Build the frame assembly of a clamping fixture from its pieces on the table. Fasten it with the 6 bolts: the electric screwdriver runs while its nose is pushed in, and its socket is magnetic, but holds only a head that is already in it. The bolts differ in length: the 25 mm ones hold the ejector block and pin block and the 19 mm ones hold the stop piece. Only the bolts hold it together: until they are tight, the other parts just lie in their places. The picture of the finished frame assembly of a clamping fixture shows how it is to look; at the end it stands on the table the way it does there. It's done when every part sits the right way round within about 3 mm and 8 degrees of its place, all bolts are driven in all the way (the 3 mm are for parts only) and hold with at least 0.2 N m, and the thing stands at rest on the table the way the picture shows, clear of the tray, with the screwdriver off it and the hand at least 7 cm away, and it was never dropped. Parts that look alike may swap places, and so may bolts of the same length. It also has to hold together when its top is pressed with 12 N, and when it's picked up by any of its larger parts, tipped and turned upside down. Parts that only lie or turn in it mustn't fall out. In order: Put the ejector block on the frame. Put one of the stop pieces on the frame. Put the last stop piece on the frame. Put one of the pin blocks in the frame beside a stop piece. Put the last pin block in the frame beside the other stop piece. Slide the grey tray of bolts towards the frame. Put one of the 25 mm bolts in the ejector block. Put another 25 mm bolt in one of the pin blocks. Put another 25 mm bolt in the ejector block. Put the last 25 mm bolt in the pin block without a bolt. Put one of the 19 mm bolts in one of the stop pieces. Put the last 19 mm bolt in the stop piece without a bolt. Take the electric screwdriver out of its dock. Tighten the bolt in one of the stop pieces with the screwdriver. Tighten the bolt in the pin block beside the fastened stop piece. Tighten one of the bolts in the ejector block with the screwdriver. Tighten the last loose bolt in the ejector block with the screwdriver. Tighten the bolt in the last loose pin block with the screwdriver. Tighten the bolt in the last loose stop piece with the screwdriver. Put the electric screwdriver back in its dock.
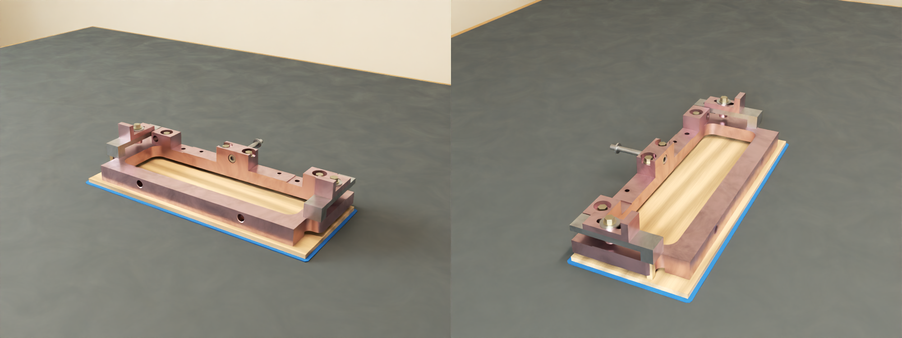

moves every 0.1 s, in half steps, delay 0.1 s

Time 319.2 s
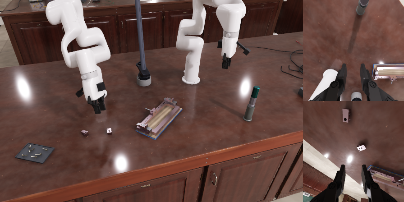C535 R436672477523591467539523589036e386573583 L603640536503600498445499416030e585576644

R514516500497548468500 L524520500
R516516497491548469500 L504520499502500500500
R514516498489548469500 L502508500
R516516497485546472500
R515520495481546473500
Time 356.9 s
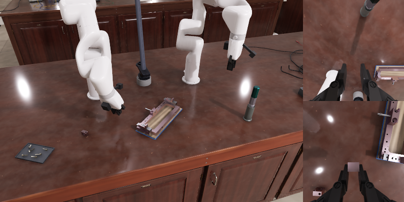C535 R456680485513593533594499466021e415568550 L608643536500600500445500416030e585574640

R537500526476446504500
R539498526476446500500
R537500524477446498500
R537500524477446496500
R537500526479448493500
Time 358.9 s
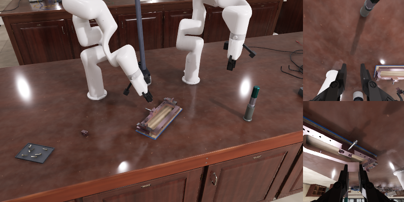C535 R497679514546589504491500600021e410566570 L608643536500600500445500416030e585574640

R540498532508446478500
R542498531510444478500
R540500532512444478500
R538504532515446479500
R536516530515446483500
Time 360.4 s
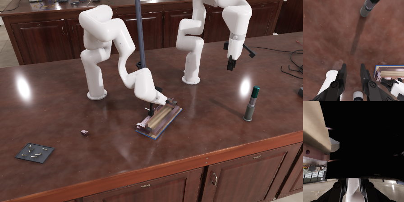C535 R516694529541565564416500554021e438576538 L608643536500600500445500416030e585574640

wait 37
R500500502
R503502506502500500500
R504502510
R501504506
R498506502
R498508500
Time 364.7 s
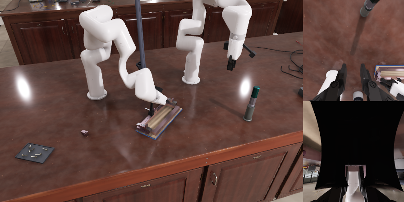C535 R517695530541564565416500554021e438576538 L608643536500600500445500416030e585574640

R500506500
R500506500
R500506502
hold
R500504502
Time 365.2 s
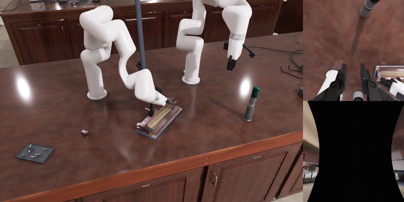C535 R516696530541564565416500554022e439577537 L608643536500600500445500416030e585574640

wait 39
R500504502500500500515
R500504502500500500510
hold
hold
hold
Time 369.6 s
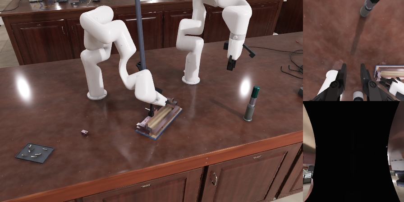C535 R516697531541564565416500554031e439577537 L608643536500600500445500416030e585574640

hold
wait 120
R500498500
R500488500
R498474500
R491452495500504500500
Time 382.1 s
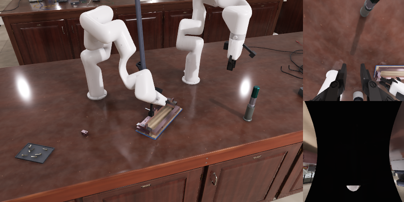C535 R516696531541564565416500554032e438577538 L608643536500600500445500416030e585574640

R478436488500508500500
R454442469500520500500
R428464457502530502500
R412486450502536500500
R408496451500536500500
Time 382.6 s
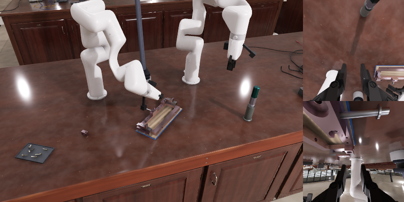C535 R507683525550564558424499566032e426570547 L608643536500600500445500416030e585574640

R404502449500536500500
R406500447500536500500
R406502447500536500500
R402500446500538500500
R402500448500538500500
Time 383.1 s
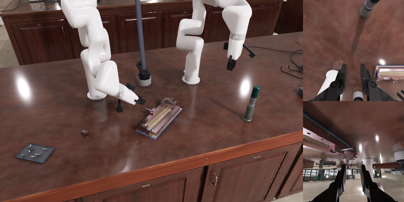C535 R482682511567564538450500587032e414567556 L608643536500600500445500416030e585574640

R406500447500536502500
R410502450500536502500
R410502450500536500500
R406502449500538500500
R410498446500536500500
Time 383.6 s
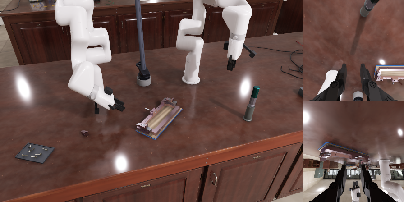C535 R457683497576564513483500599032e408566562 L608643536500600500445500416030e585574640

R407498445500536502500
R407500445500536502500
R405500443500538500500
R408500449500538500500
R410504448500536502500
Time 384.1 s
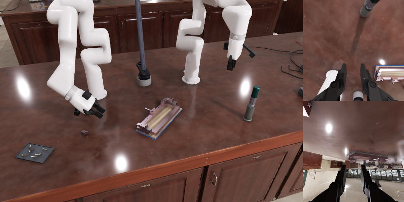C535 R432682483576564487517500599032e406566561 L608643536500600500445500416030e585574640

R414512450500534502500
R435532462500526500500
R460552478498516500500
R484552491500508500500
R493540495
